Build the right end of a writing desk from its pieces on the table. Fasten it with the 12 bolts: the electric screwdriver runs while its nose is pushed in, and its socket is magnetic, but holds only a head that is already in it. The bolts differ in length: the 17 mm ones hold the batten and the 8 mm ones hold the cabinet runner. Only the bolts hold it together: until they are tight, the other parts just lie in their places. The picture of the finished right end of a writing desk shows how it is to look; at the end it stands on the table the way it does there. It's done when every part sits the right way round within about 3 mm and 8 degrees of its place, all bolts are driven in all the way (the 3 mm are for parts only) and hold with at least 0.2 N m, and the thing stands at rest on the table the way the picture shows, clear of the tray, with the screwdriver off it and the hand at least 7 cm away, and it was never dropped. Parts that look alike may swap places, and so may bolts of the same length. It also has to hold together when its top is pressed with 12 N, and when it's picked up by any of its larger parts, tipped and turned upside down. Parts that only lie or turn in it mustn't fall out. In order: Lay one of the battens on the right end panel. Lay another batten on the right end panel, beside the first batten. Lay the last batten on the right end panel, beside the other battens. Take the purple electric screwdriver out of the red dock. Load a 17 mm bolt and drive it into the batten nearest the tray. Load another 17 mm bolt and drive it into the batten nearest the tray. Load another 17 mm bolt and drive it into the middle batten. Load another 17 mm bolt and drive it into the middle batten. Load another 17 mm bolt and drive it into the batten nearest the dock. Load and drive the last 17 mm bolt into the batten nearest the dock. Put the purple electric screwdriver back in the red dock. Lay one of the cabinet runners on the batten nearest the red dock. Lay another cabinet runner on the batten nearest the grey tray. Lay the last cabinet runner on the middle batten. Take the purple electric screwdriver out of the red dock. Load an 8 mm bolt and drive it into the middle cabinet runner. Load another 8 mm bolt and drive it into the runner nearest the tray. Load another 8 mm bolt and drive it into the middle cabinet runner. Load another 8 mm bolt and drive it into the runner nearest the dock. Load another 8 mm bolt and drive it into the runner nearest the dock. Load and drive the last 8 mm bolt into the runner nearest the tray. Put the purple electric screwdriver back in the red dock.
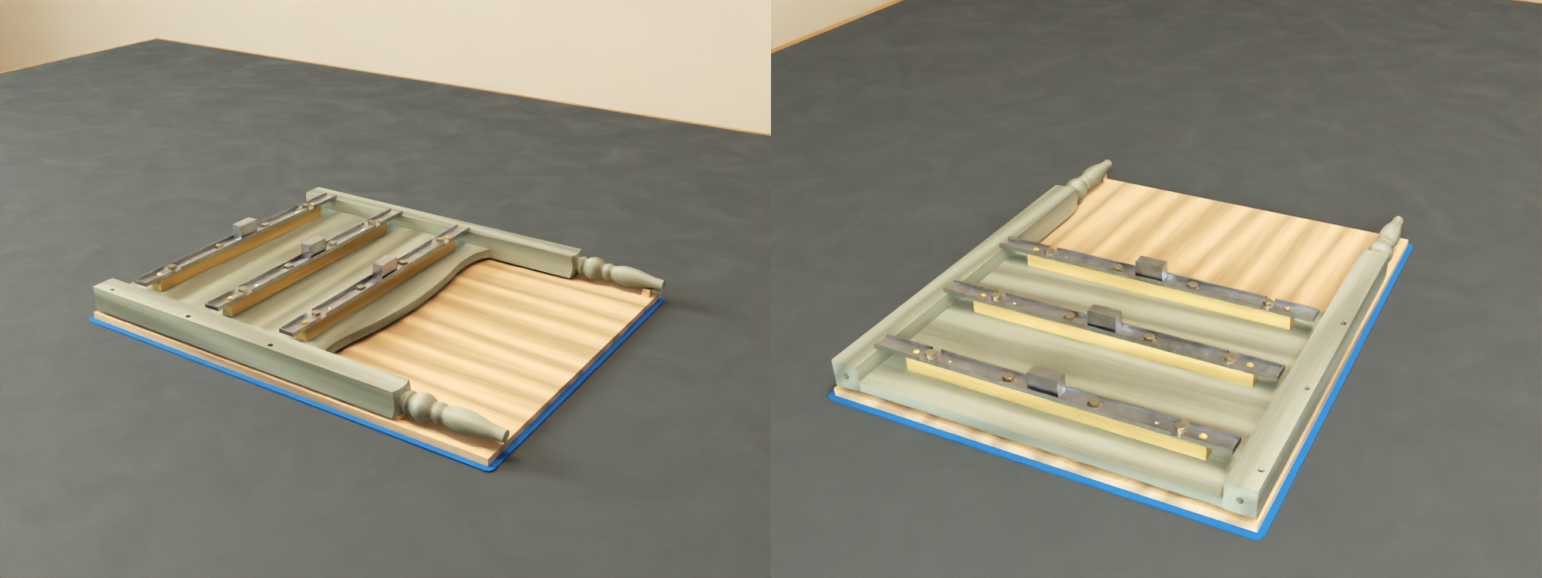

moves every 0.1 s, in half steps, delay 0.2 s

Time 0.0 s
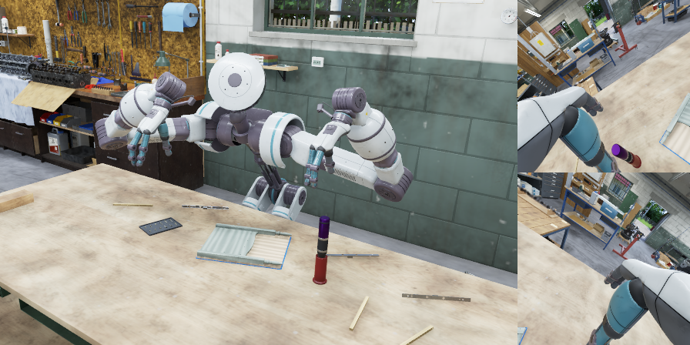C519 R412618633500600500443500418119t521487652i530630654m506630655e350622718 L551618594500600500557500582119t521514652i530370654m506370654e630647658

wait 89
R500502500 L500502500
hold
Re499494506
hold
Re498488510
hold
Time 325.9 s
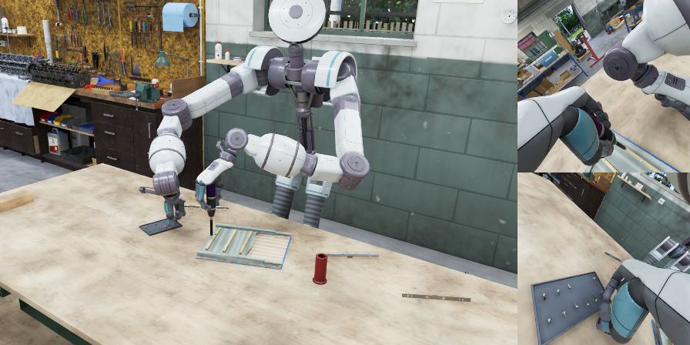C519 R420705680500600500523500597000t524543633i527573635m508555593e413609753 L459666643503600501573497569023t521470652i534426654m509425655e589638661

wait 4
L500500500
L500502500
L501506503
L502506501
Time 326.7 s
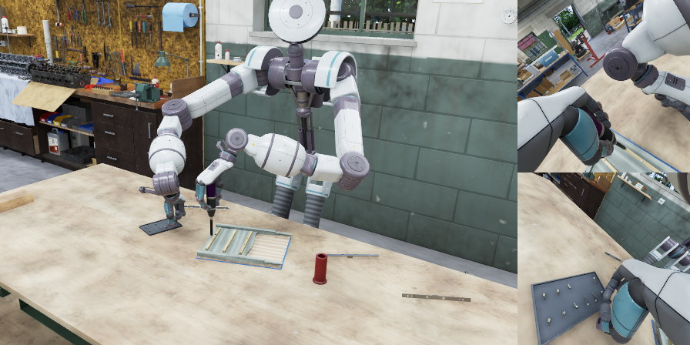C519 R420705680500600500523500597000t524543633i527573635m508555593e413609753 L459666643503600501573497569023t521470652i534426654m509425655e589638661

L502508501t503464487
L500498500
hold
hold
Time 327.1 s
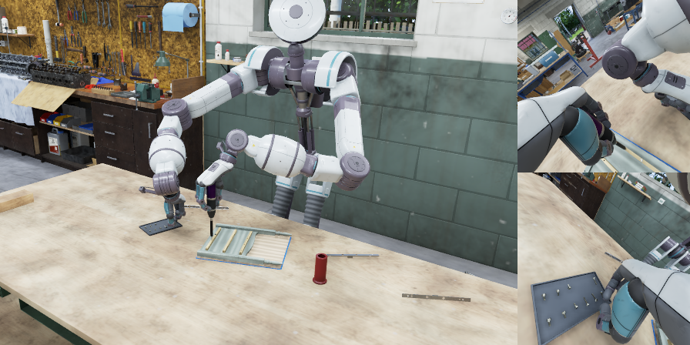C519 R420705680500600500523500597000t524543633i527573635m508555593e413609753 L459667644503600501573497569023t521470652i534427654m509425654e589638662

hold
hold
hold
hold
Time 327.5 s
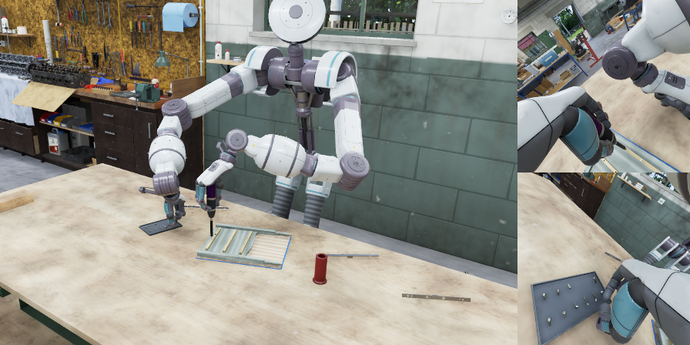C519 R420705680500600500523500597000t524543633i527573635m508555593e413609753 L459667644503600501573497569023t521470652i534427654m509425655e589638662

hold
hold
L500496500
L500494500
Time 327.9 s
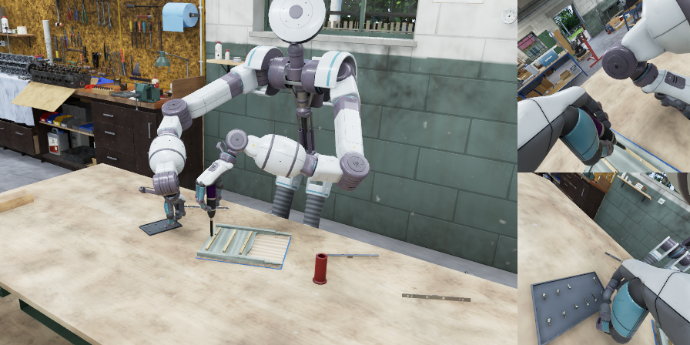C519 R420705680500600500523500597000t524543633i527573635m508555593e413609753 L459667644503600501573497569023t521470652i534427654m509425655e589638662

hold
L499498502
L501504503
L501508503
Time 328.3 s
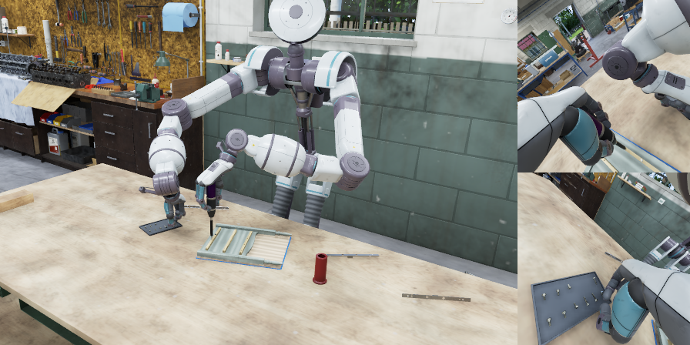C519 R420705680500600500523500597000t524543633i527573635m508555593e413609753 L459666644503600501573497569023t521470652i534427654m509425655e589638662

L500498500
hold
hold
hold
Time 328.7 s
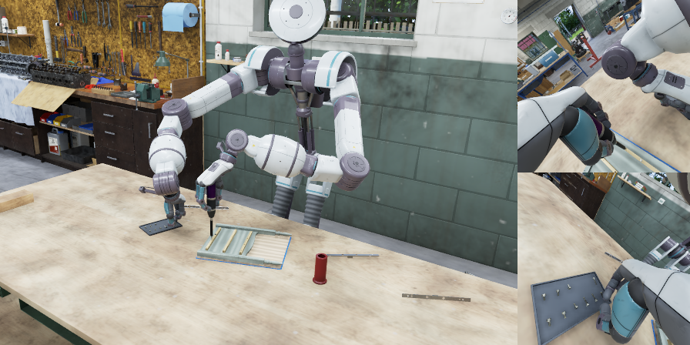C519 R420705680500600500523500597000t524543633i527573635m508555593e413609753 L459667644503600501573497569023t521470652i534427654m509425655e589638662

hold
hold
hold
hold
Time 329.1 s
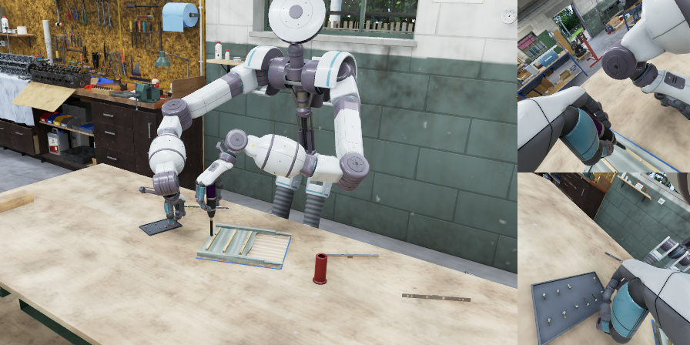C519 R420705680500600500523500597000t524543633i527573635m508555593e413609753 L459667644503600502573497569023t521470652i534427654m509425655e589638662

hold
hold
L500496500
L500494500
hold
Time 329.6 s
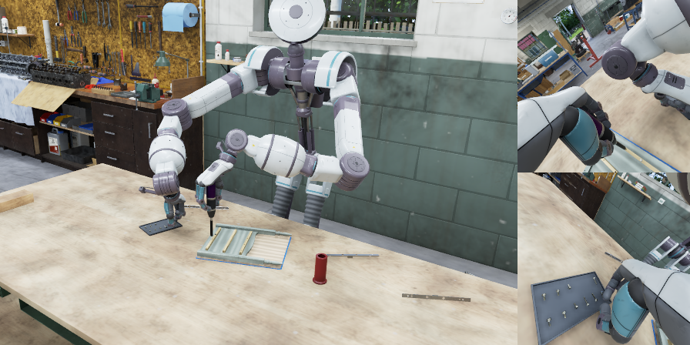C519 R420705680500600500523500597000t524543633i527573635m508555593e413609753 L459667644503600502573497569023t521470652i534427654m509425655e589638662

L500494500
L498498499
L498502499
L500506500
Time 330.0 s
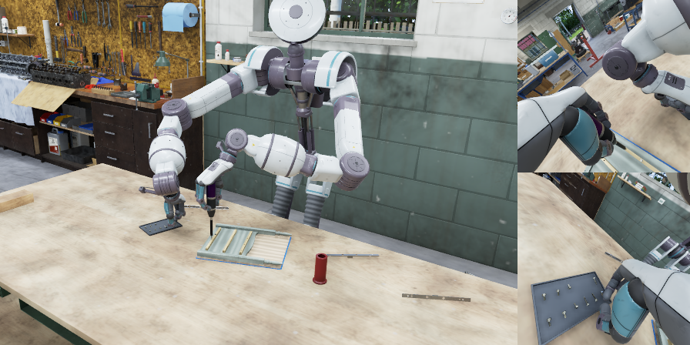C519 R420705680500600500523500597000t524543633i527573635m508555593e413609753 L459666644503600501573497569023t521470652i534427654m509425655e589638662

L500508500
L500498500
hold
L500498500
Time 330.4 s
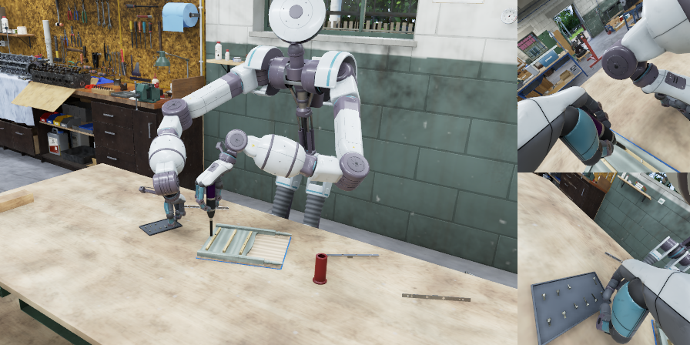C519 R420705680500600500523500597000t524543633i527573635m508555593e413609753 L459667644503600501573497569023t521470652i534427654m509425655e589638662

hold
hold
hold
hold
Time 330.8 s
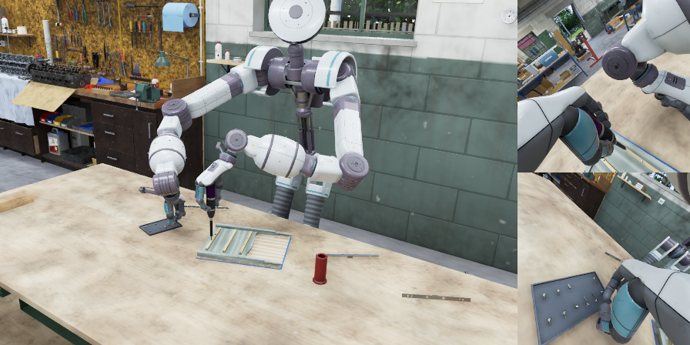C519 R420705680500600500523500597000t524543633i527573635m508555593e413609753 L459667644503600502573497569023t521470652i534427654m509425655e589638662

hold
hold
hold
L500496500
L500494500
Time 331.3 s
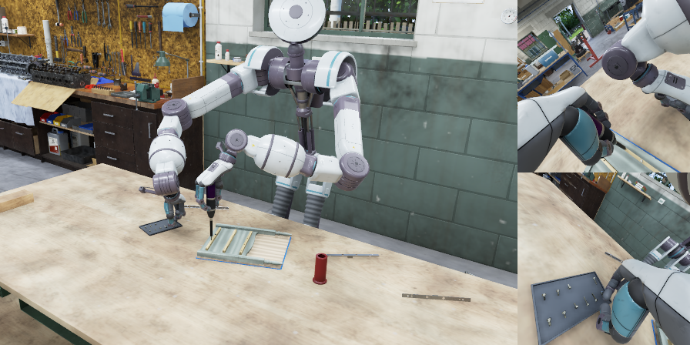C519 R420705680500600500523500597000t524543633i527573635m508555593e413609753 L459667643503600501573497569023t521470652i534427654m509425655e589638662

L502494501
hold
L503500499
L503504499
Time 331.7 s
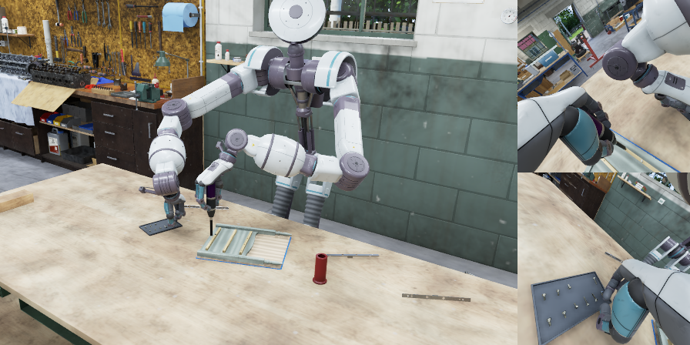C519 R420705680500600500523500597000t524543633i527573635m508555593e413609753 L459666644503600501573497569023t521470652i534427654m509425655e589638662

L503508499
L500498500
hold
hold
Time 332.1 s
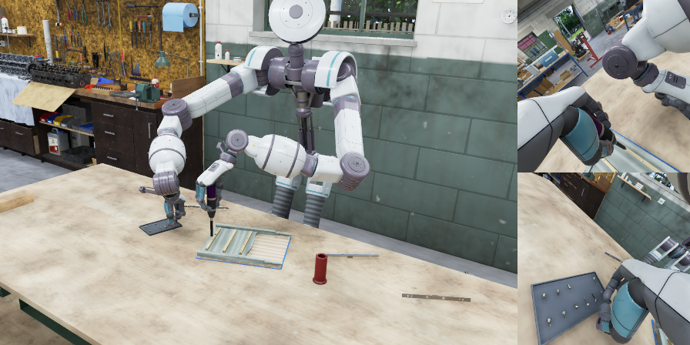C519 R420705680500600500523500597000t524543633i527573635m508555593e413609753 L459667643503600501573497569023t521470652i534427654m509425655e589638662

hold
hold
hold
hold
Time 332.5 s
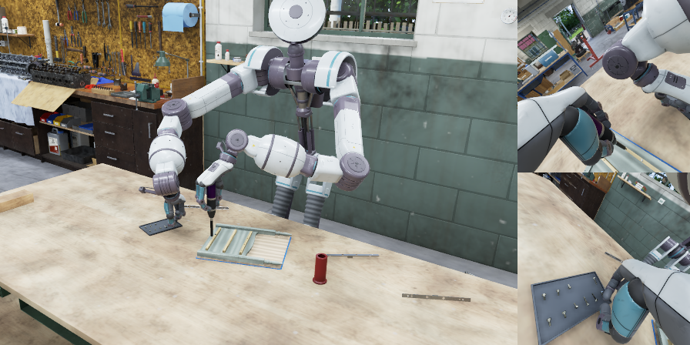C519 R420705680500600500523500597000t524543633i527573635m508555593e413609753 L459667643503600502573497569023t521470652i534427654m509425655e589638662

L500496500
L502492501
L500486500
L500480500
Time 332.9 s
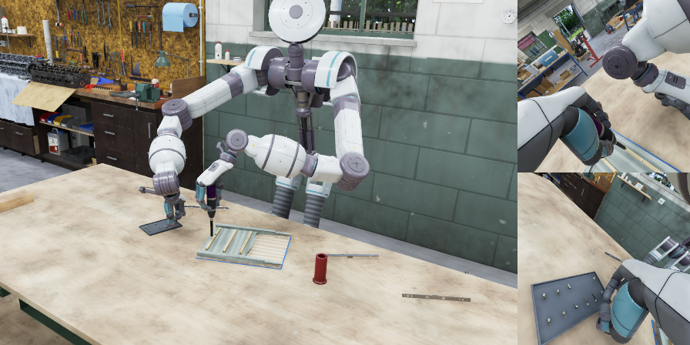C519 R420705680500600500523500597000t524543633i527573635m508555593e413609753 L459666643503600502573497569023t521470652i534427654m509425655e589638662

L499478497499500497500
L501484498
L500494500
hold
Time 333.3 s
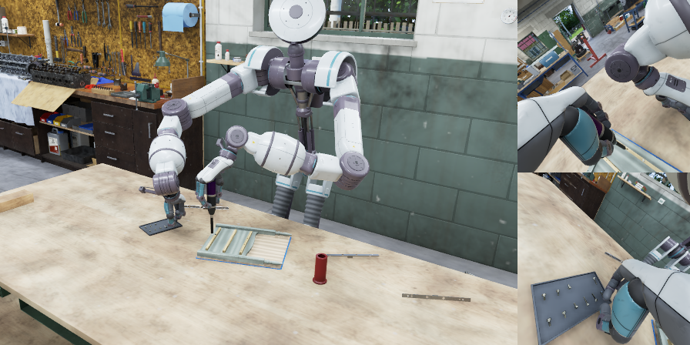C519 R420705680500600500523500597000t524543633i527573635m508555593e413609753 L459663643504600501573496569023t521470652i534427654m509425655e588637661

hold
hold
hold
hold
hold
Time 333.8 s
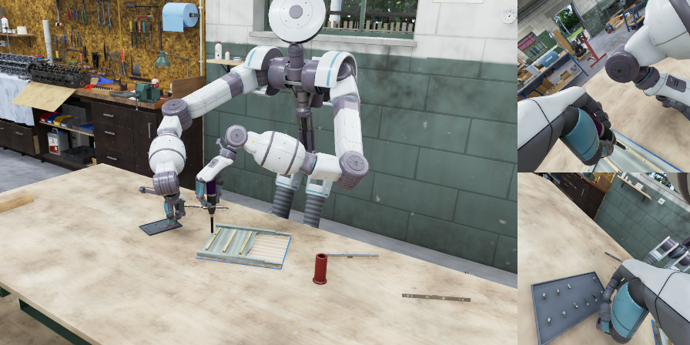C519 R420705680500600500523500597000t524543633i527573635m508555593e413609753 L459663643504600501573496569023t521470652i534427654m509425655e588637661

hold
hold
hold
hold
L499498502
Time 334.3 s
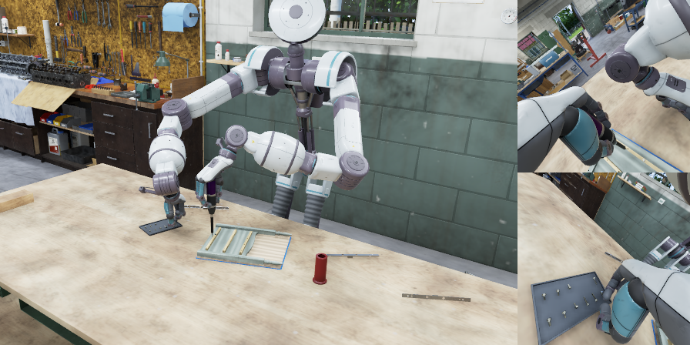C519 R420705680500600500523500597000t524543633i527573635m508555593e413609753 L459663643504600501573496569023t521470652i534427654m509425655e588637661

L498502504
L496506505
L496508505
L497508503
L499506502
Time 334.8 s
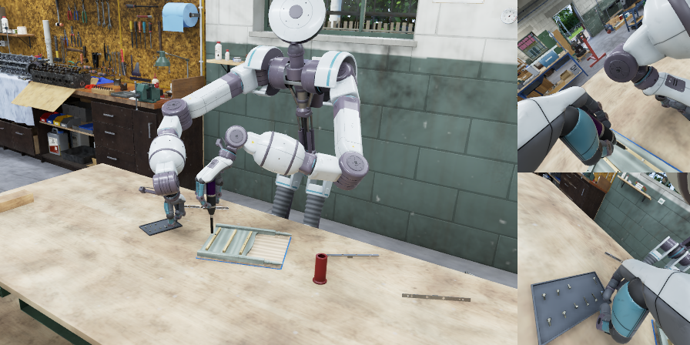C519 R420705680500600500523500597000t524543633i527573635m508555593e413609753 L459664644504600501573496569023t521470652i534427654m509425655e588637661

L501502503
hold
hold
L500498500
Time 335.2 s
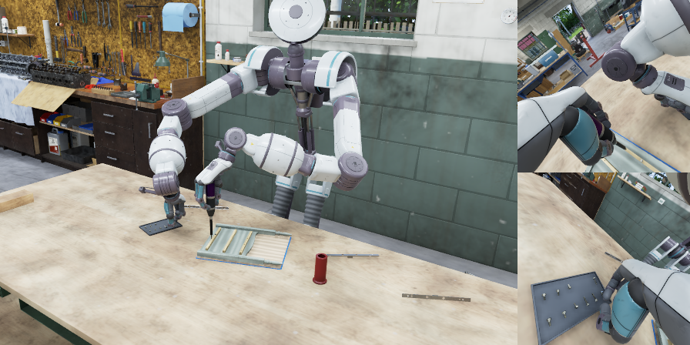C519 R420705680500600500523500597000t524543633i527573635m508555593e413609753 L459666644504600501573496569023t521470652i534427654m509425655e588638662

hold
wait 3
Lm499520490
hold
L500498500
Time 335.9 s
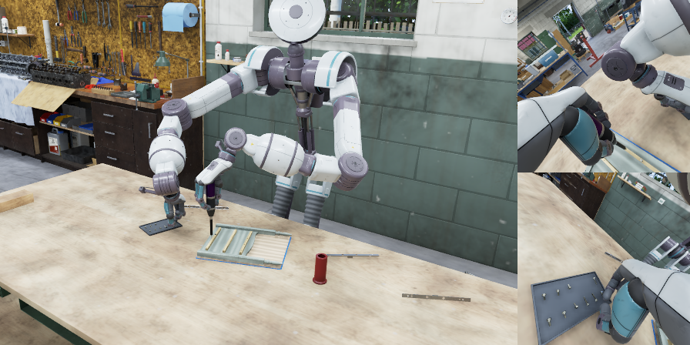C519 R420705680500600500523500597000t524543633i527573635m508555593e413609753 L459666644504600501573496569023t521470652i534427654m509425655e588638662

L500500500m497520490
L500502500
L500506500
L500508500
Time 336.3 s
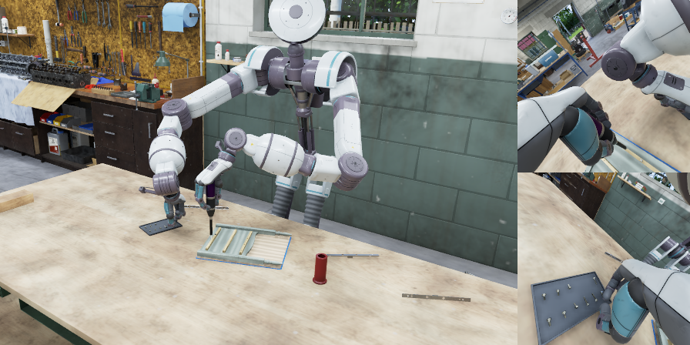C519 R420705680500600500523500597000t524543633i527573635m508555593e413609753 L459666644504600501573496569023t521470652i534427654m509425655e588638662

L500508500
L500498500
hold
hold
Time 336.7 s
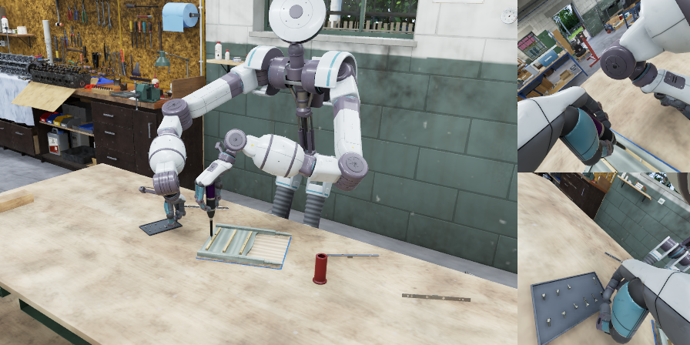C519 R420705680500600500523500597000t524543633i527573635m508555593e413609753 L459667644504600501573496569023t521470652i534427654m509425654e588639662

hold
hold
hold
hold
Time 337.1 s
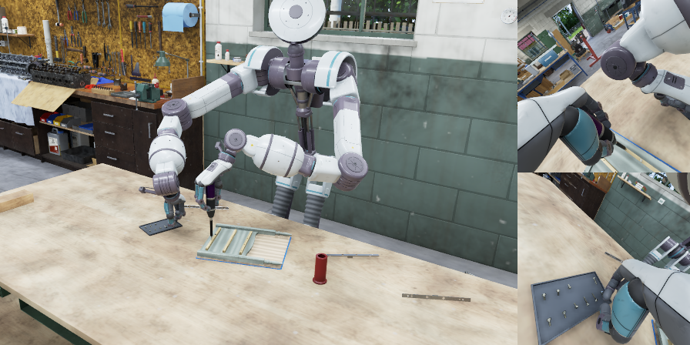C519 R420705680500600500523500597000t524543633i527573635m508555593e413609753 L459667644504600501573496569023t521470652i534427654m509425654e588639662

hold
hold
L500496500
L500494500
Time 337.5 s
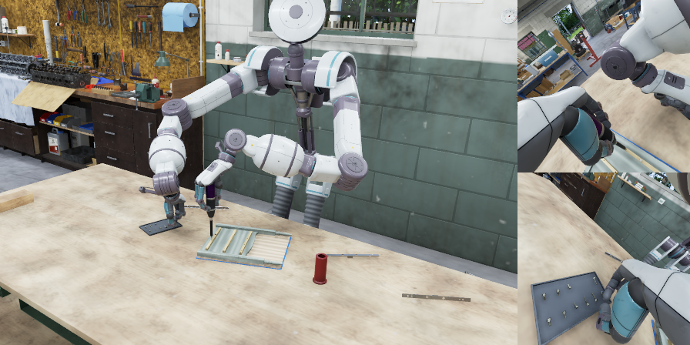C519 R420705680500600500523500597000t524543633i527573635m508555593e413609753 L459667644504600501573496569023t521470652i534427654m509425654e588639662

hold
L500494500
L501496498
hold
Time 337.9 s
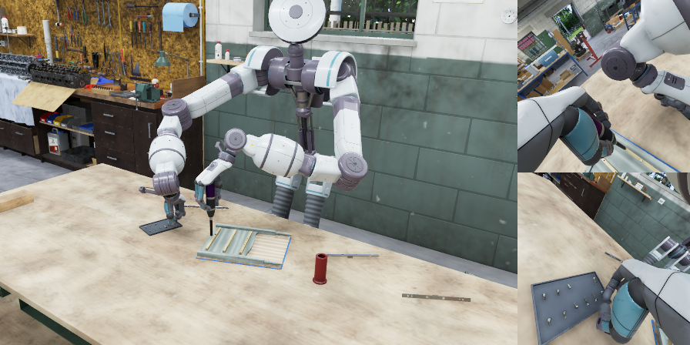C519 R420705680500600500523500597000t524543633i527573635m508555593e413609753 L459666644504600501573496569023t521470652i534427654m509425654e588639662

L501498498
L501502498
L501506498
L500508500
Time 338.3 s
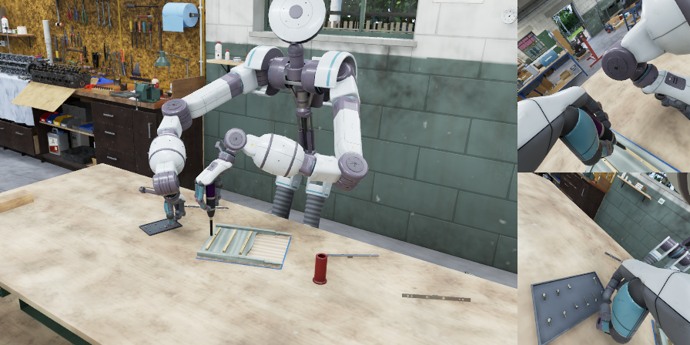C519 R420705680500600500523500597000t524543633i527573635m508555593e413609753 L459666643504600501573496569023t521470652i534427654m509425654e588638662

L500508500
L500508500
L500506500
hold
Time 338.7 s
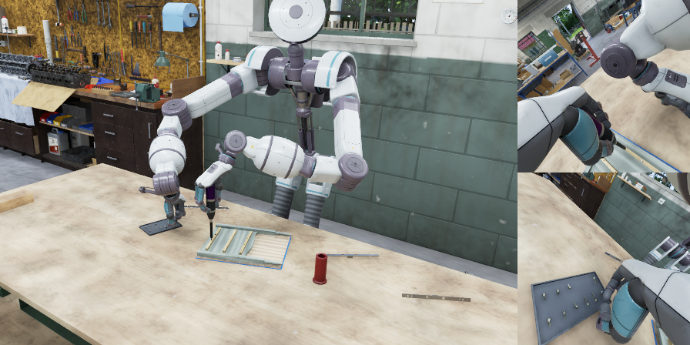C519 R420705680500600500523500597000t524543633i527573635m508555593e413609753 L459668643504600501573496569023t521470652i534427654m509425654e588639663

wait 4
L500500500
L500504500
L501506503
L501508503
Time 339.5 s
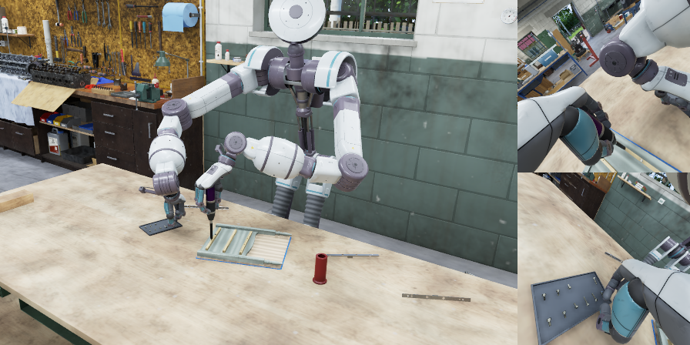C519 R420705680500600500523500597000t524543633i527573635m508555593e413609753 L459669643504600501573496569023t521470652i534427654m509425654e588640663

L500508500
hold
L500506500
hold
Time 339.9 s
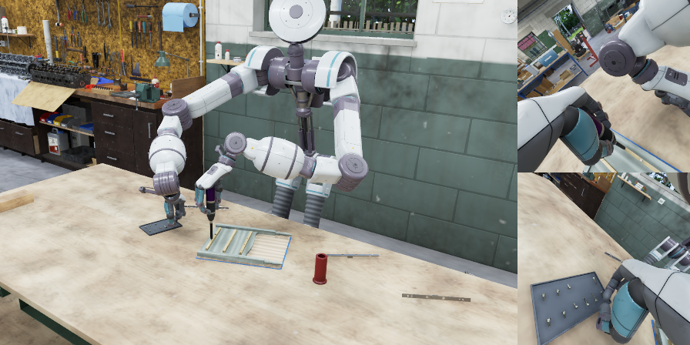C519 R420705680500600500523500597000t524543633i527573635m508555593e413609753 L459670643504600501573496569023t521470652i534427654m509425654e588640663

hold
hold
L500508500i496516494
hold
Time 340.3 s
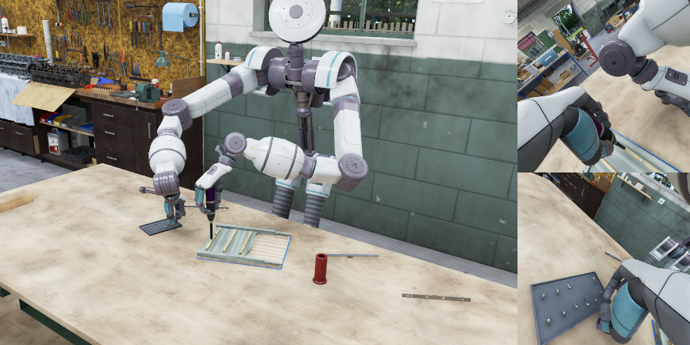C519 R420705680500600500523500597000t524543633i527573635m508555593e413609753 L459670643504600501573496569023t521470652i534427654m509425654e588640663

L502506501
hold
Li498516494
L500508500
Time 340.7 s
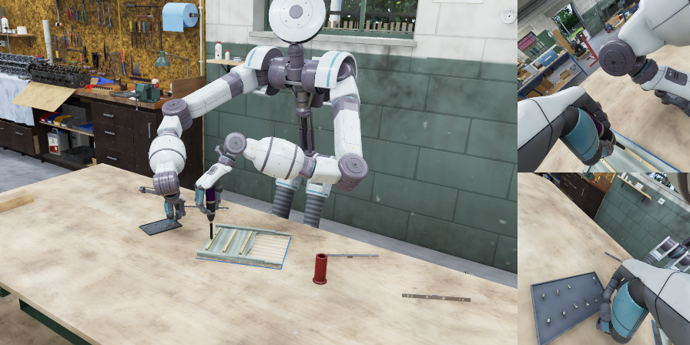C519 R420705680500600500523500597000t524543633i527573635m508555593e413609753 L459670643504600501573496569023t521470652i533426654m508425654e588640663

hold
hold
hold
hold
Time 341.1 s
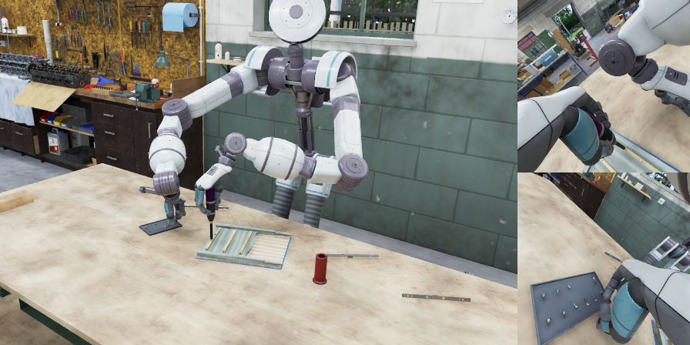C519 R420705680500600500523500597000t524543633i527573635m508555593e413609753 L459670643504600501573496569023t521470652i534426654m508425654e588640663

hold
hold
hold
L502508501
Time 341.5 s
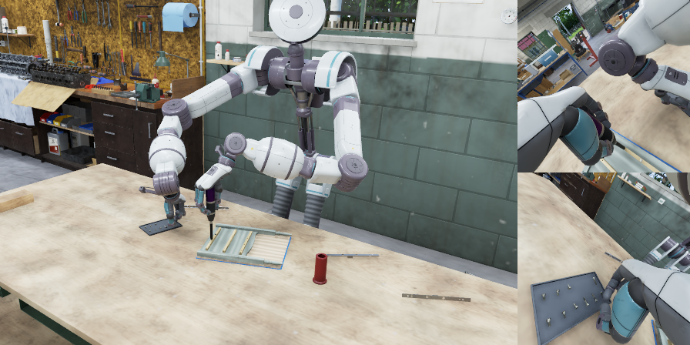C519 R420705680500600500523500597000t524543633i527573635m508555593e413609753 L459670643504600501573496569023t521470652i534426654m508425654e588640663

hold
L500510500
hold
hold
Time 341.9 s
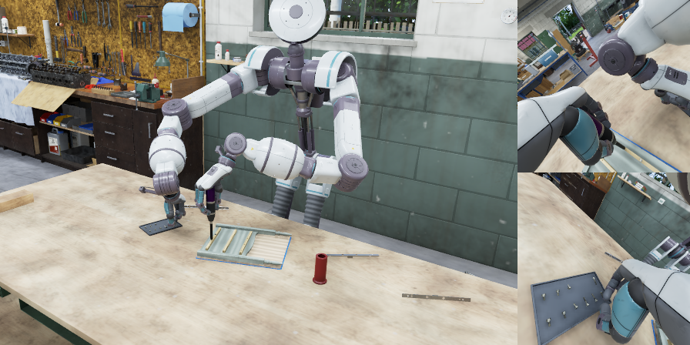C519 R420705680500600500523500597000t524543633i527573635m508555593e413609753 L459671643504600501573496569023t521470652i534427654m508425654e588640663

hold
L502510501
hold
hold
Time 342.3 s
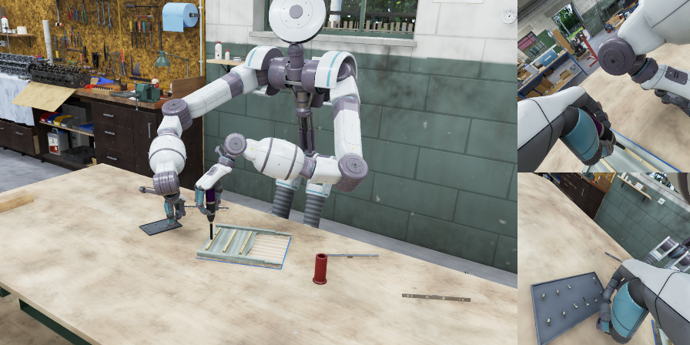C519 R420705680500600500523500597000t524543633i527573635m508555593e413609753 L459671643504600501573496569023t521470652i534427654m508425654e588640663

hold
L500510500
hold
hold
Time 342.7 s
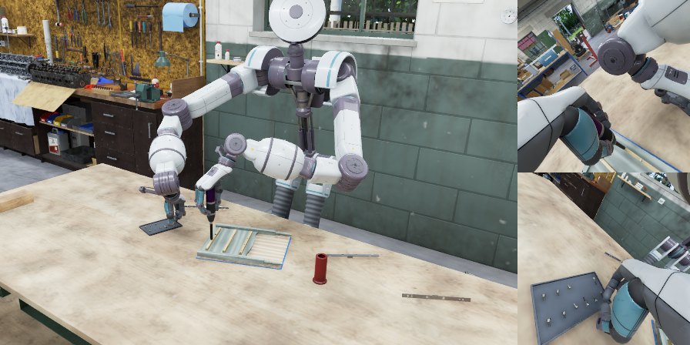C519 R420705680500600500523500597000t524543633i527573635m508555593e413609753 L459671643504600501573496569023t521470652i534427654m508425654e588640663

hold
L500510500
hold
hold
